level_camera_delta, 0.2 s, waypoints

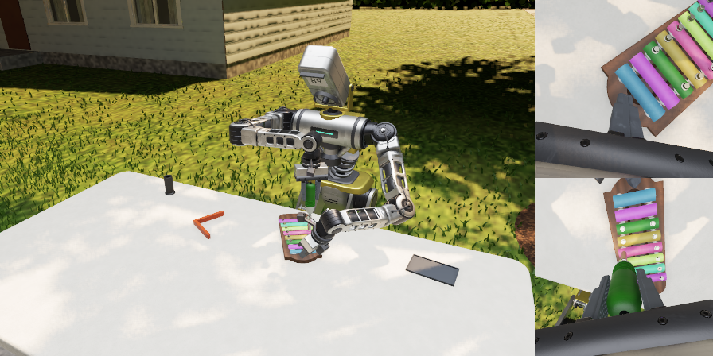R 142 666 1236, 0 100 -2, -99 0 -12, 36. L 108 805 1087, -37 85 38, 72 0 69, 0. Base. Camera 835, -1 43 90, 100 2 0

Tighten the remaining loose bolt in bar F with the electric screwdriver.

R500502500501500500490 L500504500500500499500 B500500500
